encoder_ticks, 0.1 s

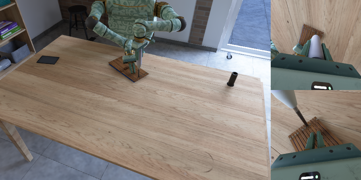R joints 107 -1 -125 105 47 -76 -44, 523 89 28, 70 31 -64, 41 -91 0, 10. L joints 109 29 -85 89 136 -121 -17, 561 138 189, 0 0 -100, 88 -47 0, 36. Torso joints 210. Base. Camera 1688 298 948, -72 -12 -68, -17 99 1
3270,2032,627,3241,2582,1185,1545,10,3292,2383,1084,3059,3595,671,1854,36,210,0,0,2048

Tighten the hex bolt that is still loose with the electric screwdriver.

3270,2032,627,3242,2582,1184,1545,10,3291,2384,1085,3061,3593,673,1854,26,210,0,0,2048
